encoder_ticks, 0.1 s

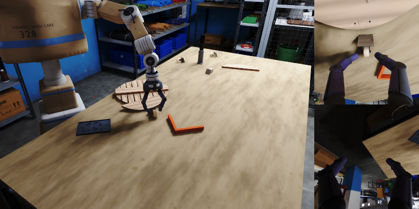R joints 124 42 -108 124 -76 -3 81, 434 -269 262, 43 0 -90, 0 100 0, 100, tips 0 -58 146, 0 58 147. L joints 90 29 -126 49 -47 18 22, 552 387 41, 21 -5 -98, 16 99 -1, 39, tips 0 28 146, 0 -28 146. Torso joints 488. Base. Camera 1357 -15 606, -76 39 -51, 46 89 0
3458,2525,824,3454,1179,2014,2967,100,0,-58,146,0,58,147,3073,2379,615,2609,1516,2254,2299,39,0,28,146,0,-28,146,488,0,0,2048

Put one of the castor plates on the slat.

3458,2525,823,3453,1179,2014,2966,100,0,-58,146,0,58,147,3069,2375,614,2603,1518,2255,2298,39,0,28,146,0,-28,147,488,0,0,2048
